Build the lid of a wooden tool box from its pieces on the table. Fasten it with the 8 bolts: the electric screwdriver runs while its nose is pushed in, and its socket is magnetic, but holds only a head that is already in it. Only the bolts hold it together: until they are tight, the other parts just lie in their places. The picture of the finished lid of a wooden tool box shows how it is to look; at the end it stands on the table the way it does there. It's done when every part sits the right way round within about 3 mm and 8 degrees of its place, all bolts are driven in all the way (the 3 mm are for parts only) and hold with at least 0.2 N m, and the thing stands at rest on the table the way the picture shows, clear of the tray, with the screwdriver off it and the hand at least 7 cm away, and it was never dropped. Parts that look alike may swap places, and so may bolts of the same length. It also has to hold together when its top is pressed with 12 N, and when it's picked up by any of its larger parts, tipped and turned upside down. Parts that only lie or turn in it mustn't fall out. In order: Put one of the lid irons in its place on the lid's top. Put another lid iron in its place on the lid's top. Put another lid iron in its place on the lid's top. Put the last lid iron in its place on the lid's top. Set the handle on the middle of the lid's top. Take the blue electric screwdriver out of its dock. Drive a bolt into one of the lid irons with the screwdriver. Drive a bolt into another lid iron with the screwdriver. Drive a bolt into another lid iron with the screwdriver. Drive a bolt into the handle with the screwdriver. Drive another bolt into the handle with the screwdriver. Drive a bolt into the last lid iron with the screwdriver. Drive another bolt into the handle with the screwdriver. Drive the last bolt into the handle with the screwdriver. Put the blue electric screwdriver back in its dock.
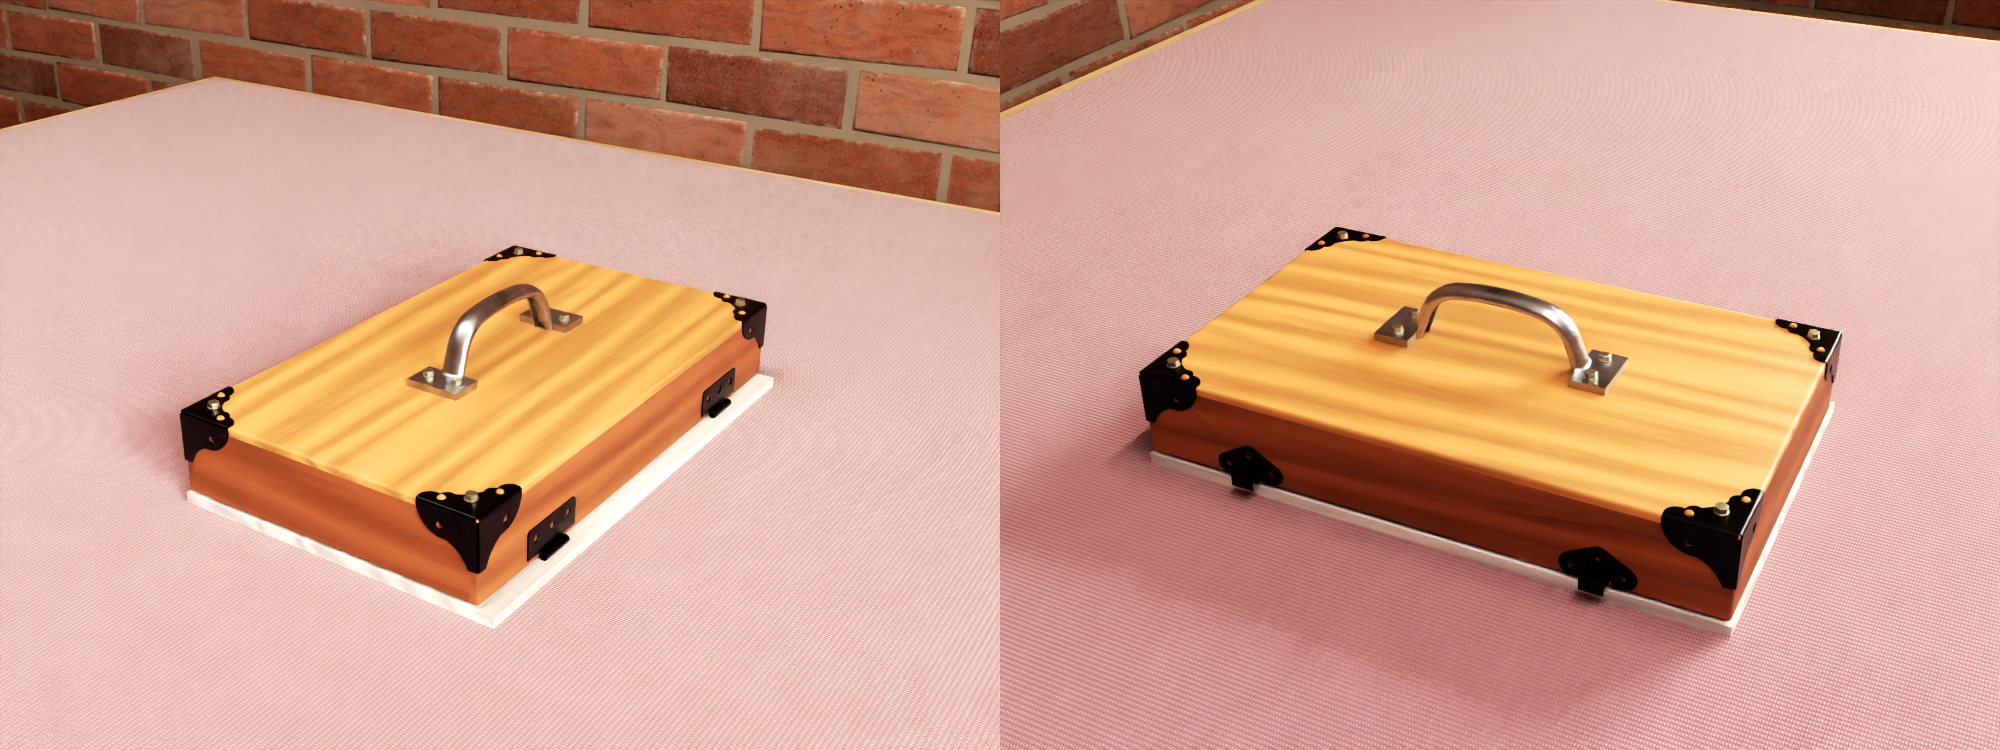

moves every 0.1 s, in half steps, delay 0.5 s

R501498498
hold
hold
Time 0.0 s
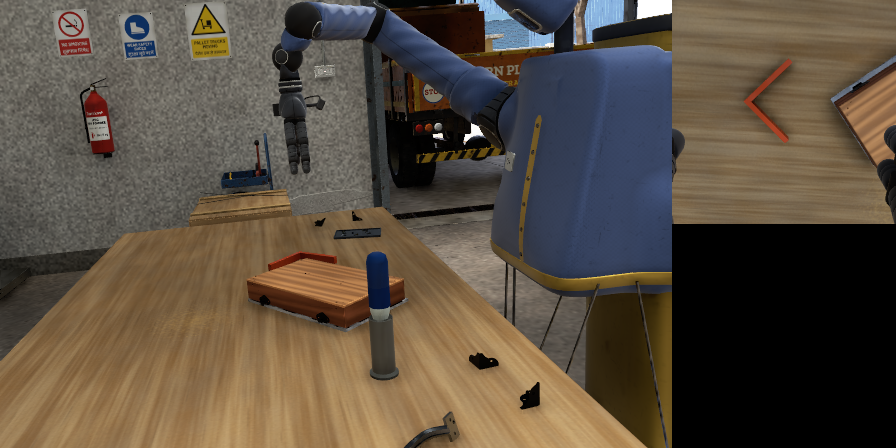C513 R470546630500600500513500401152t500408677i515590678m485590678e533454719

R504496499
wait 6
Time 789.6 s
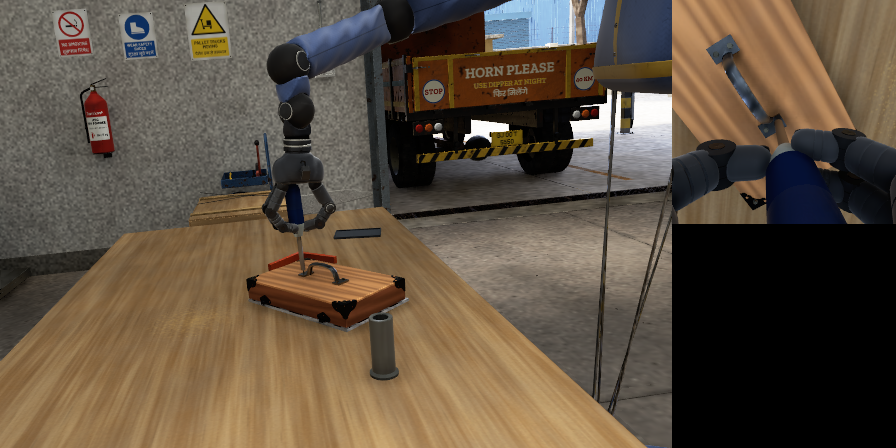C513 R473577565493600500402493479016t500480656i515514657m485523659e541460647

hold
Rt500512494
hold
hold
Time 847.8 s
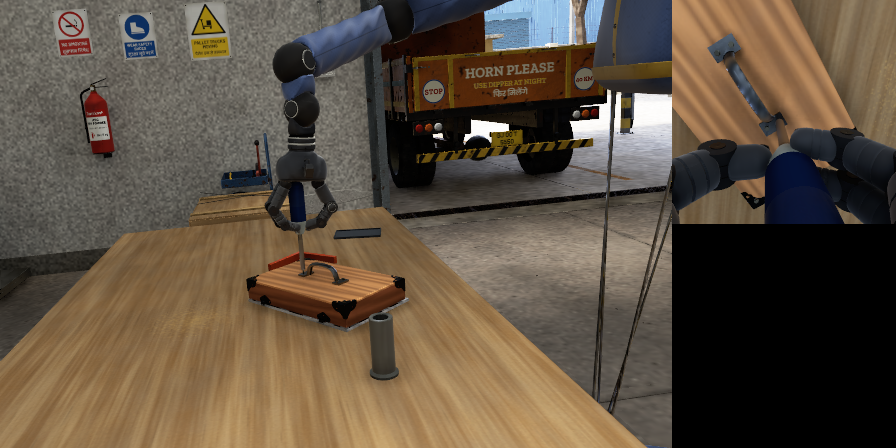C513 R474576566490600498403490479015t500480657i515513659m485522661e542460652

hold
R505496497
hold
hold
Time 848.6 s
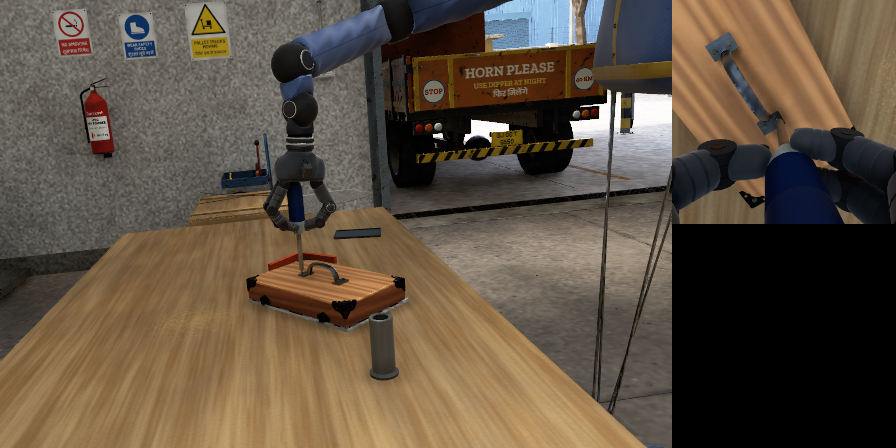C513 R473576566491600498403490479015t500480657i515513659m485522661e542460652

R503496497
R503498497
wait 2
R501496498
R501498498
hold
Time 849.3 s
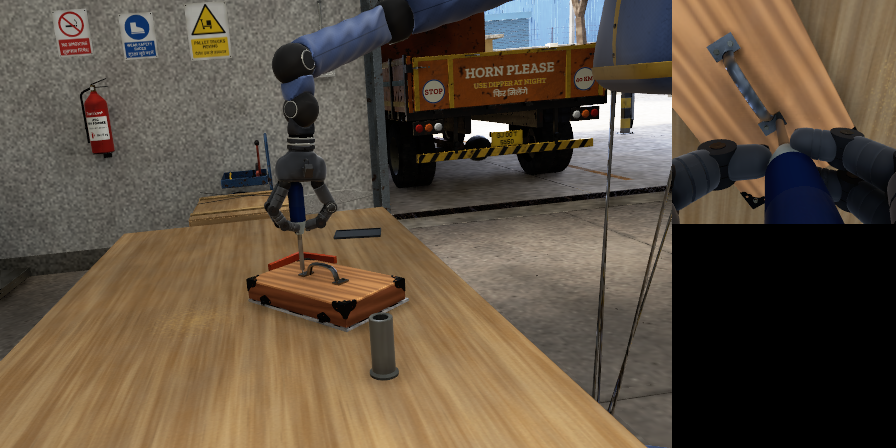C513 R474577566491600498403490479015t500480657i515513659m485522661e542460652

R501498498
hold
hold
hold
hold
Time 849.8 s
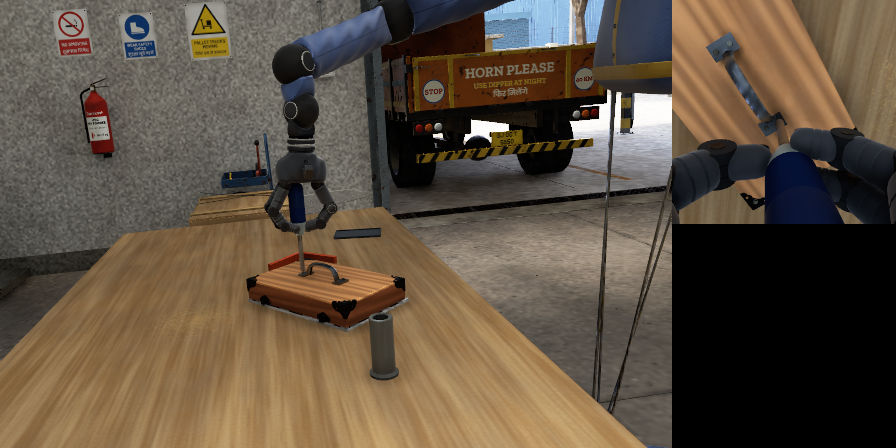C513 R474577566491600498403490479015t500480657i515513659m485522661e542460652

Re515558503
hold
Rt500514493
hold
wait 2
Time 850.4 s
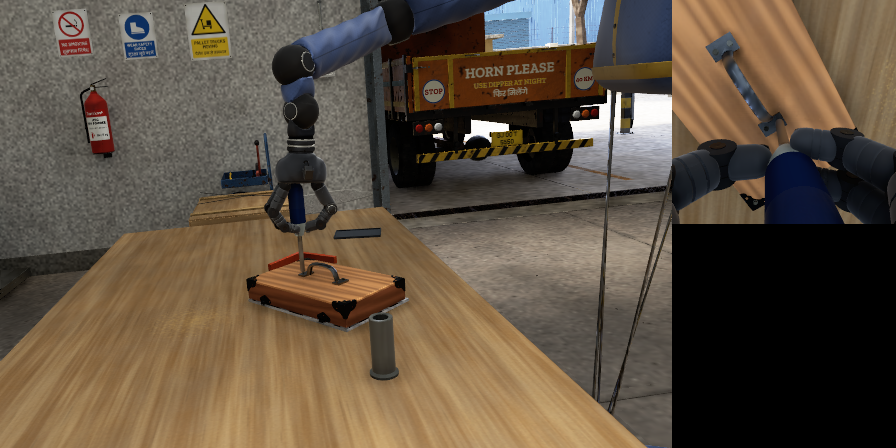C513 R474577566491600498403491479015t500480657i515513659m485522661e542461651

hold
hold
hold
hold
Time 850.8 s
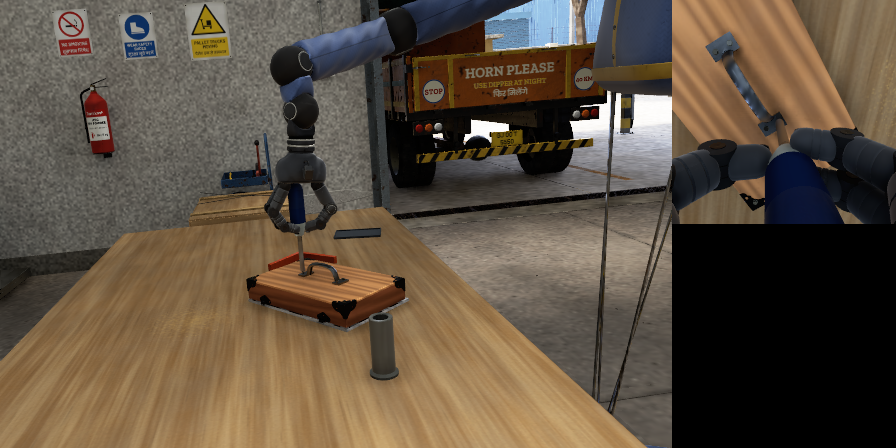C513 R474577566491600498403490479015t500480657i515513659m485522661e544468652

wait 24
Rm500481489
hold
Ri500494496
hold
hold
hold
hold
hold
hold
R501498498
hold
R501498498
hold
R502498500
hold
Ri500494497
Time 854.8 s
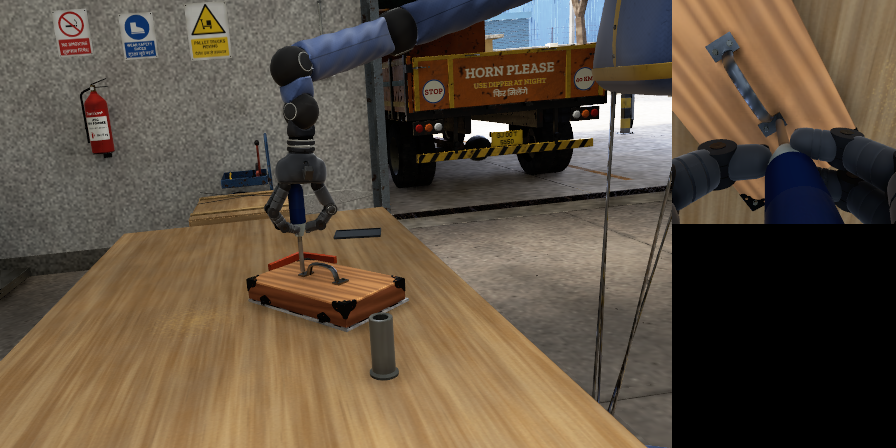C513 R474578566491600498403491479015t500481657i515513659m485522661e544468652

hold
hold
hold
hold
Re515546494
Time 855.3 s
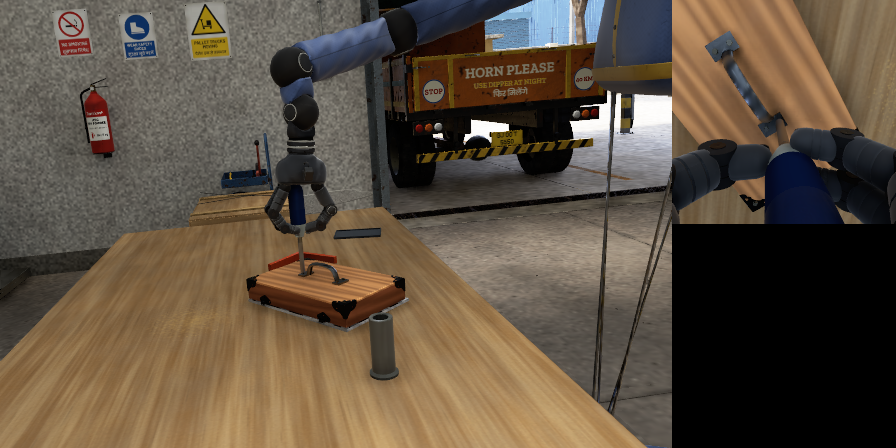C513 R474578566491600498403491479015t500481657i515513659m485522661e544468652

hold
R504502499e503510495
Re493488496
R503500497
hold
R501500498
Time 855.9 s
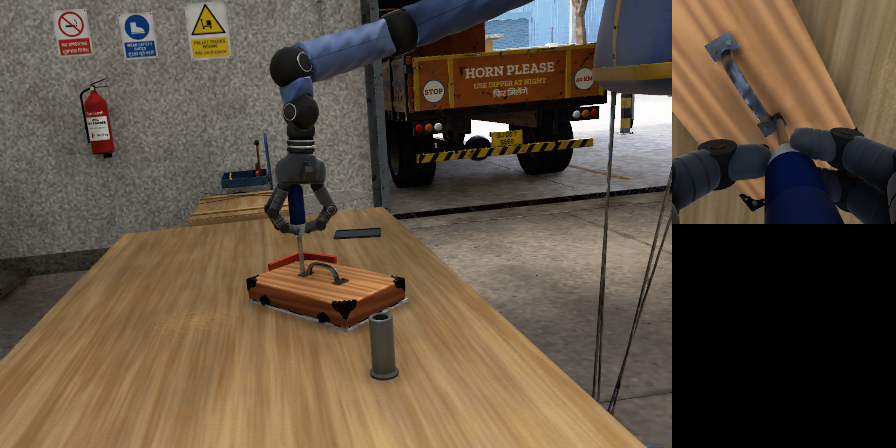C513 R473578566491600498403490479015t500480657i515513659m485522661e545472652

hold
hold
hold
hold
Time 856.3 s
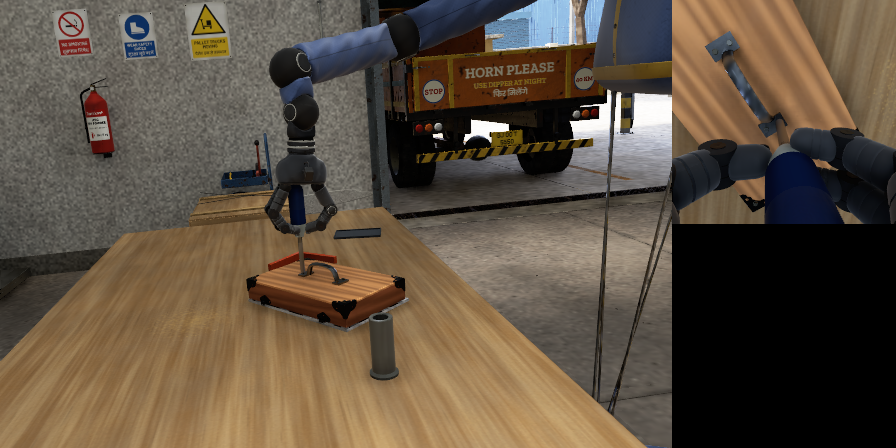C513 R474578566491600498403490479015t500481657i515513659m485522661e545472652

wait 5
Re498496499
R501502498e495490497
R501504498e495486497
R501506498e495486497
Re495486497
Re495488497
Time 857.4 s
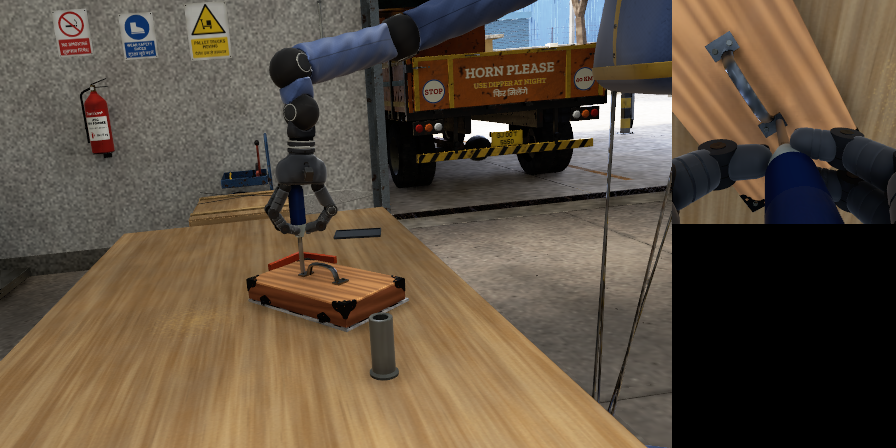C513 R474578566491600498403490479015t500481657i515513659m485522661e545472652

R502504500e495486497
Re495486497
hold
hold
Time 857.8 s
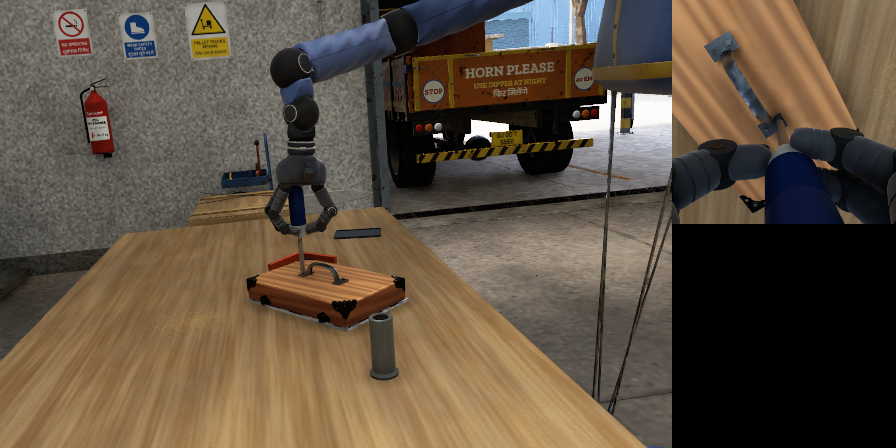C513 R474579566491600499403491479015t500481657i515513659m485522661e544468651

hold
hold
hold
hold
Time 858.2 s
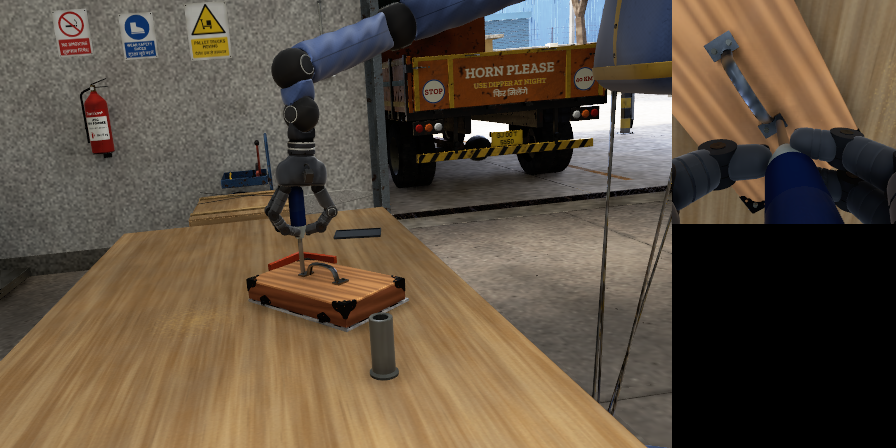C513 R474579566491600499403490479015t500481657i515513659m485522661e542464651

hold
hold
R502504500
hold
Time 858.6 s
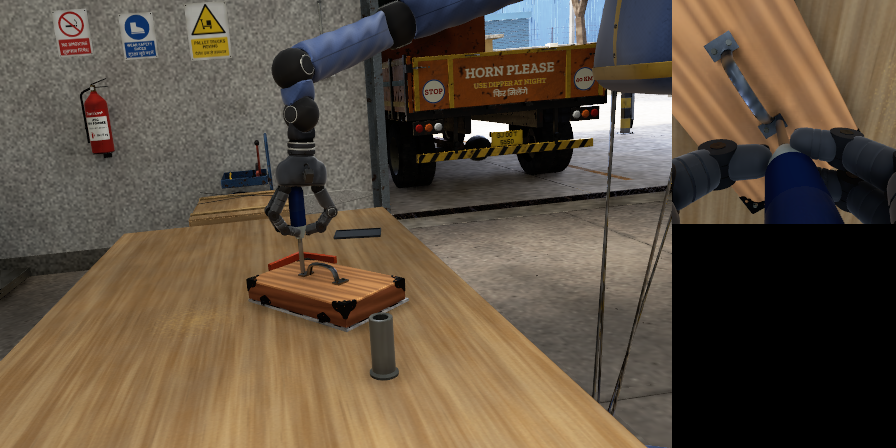C513 R474579566491600498403491479015t500481657i515513659m485522661e542464651

R501504498m500481490
hold
hold
R502504500
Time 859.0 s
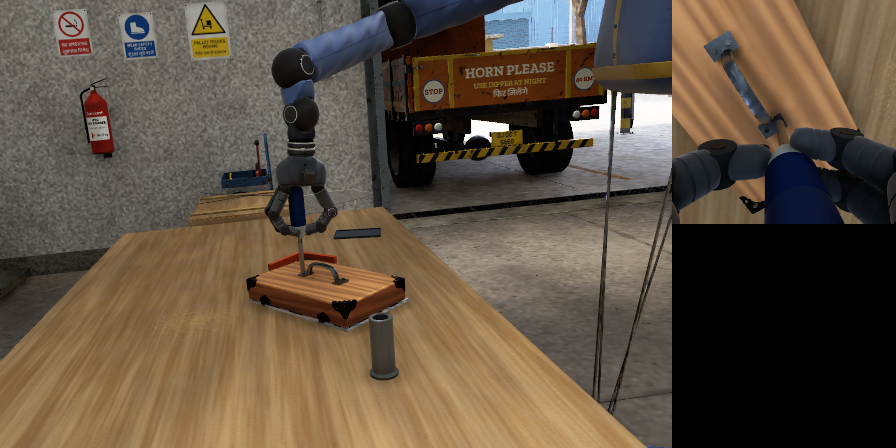C513 R474579566491600498403491479015t500481657i515513659m485522661e542464651

hold
hold
hold
hold
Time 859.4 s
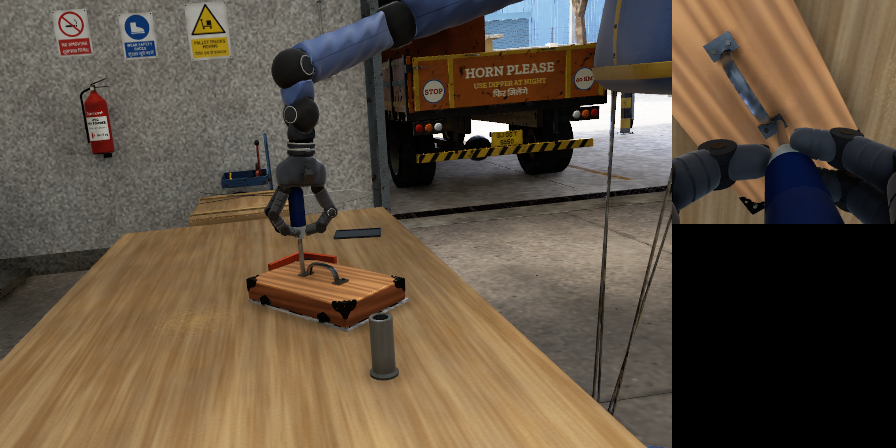C513 R474579566491600498403491479015t500481657i515513659m485522661e542464651

hold
hold
R504504499
hold
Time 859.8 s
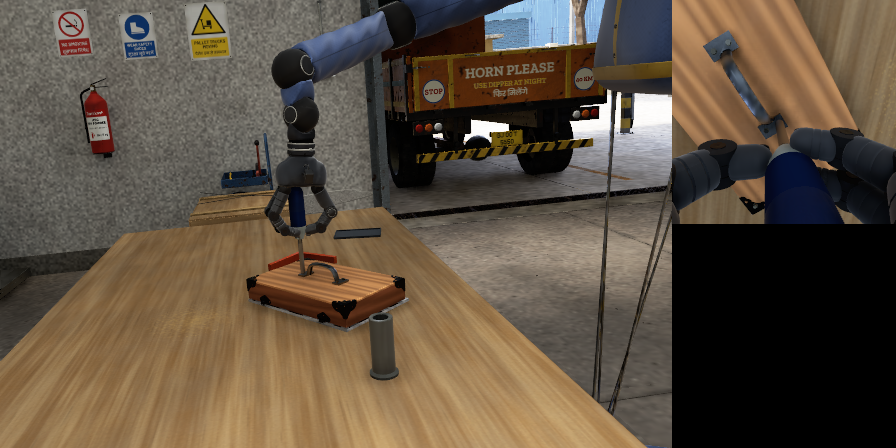C513 R474579566491600498403491479015t500481657i515513659m485522661e542464651

R501504498
hold
hold
R502504500
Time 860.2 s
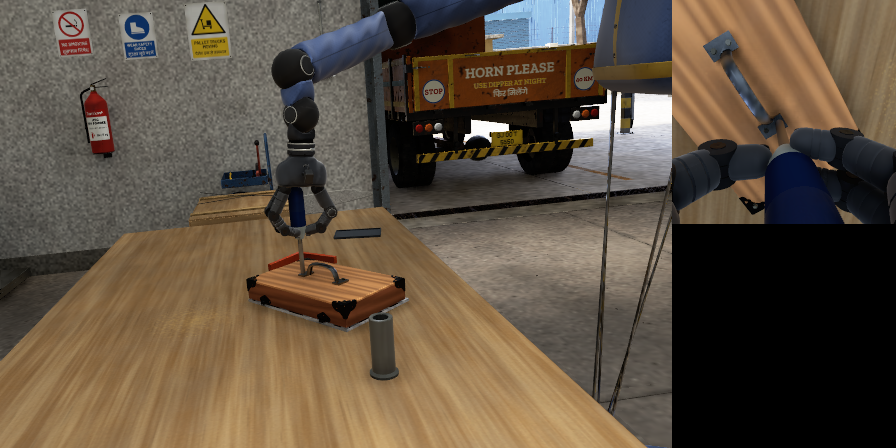C513 R474579566491600498403491479015t500481657i515513659m485522661e542464651

hold
hold
hold
hold
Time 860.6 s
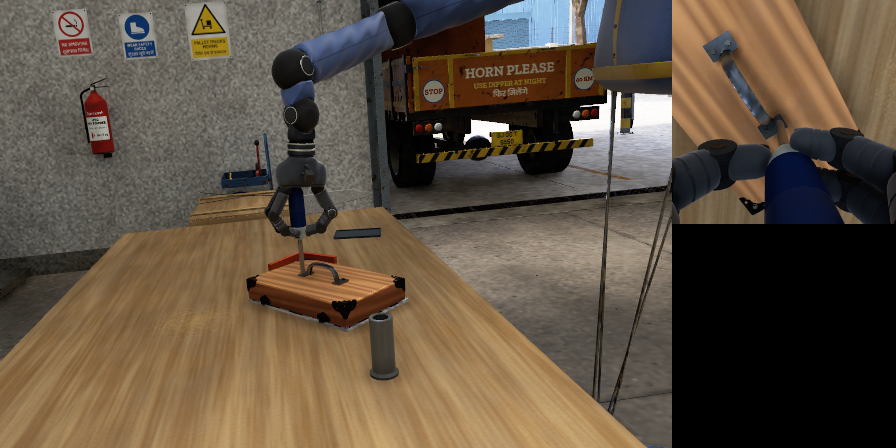C513 R474579566491600498403491479015t500481657i515513659m485522661e542464651

hold
hold
hold
R502504500t500514492
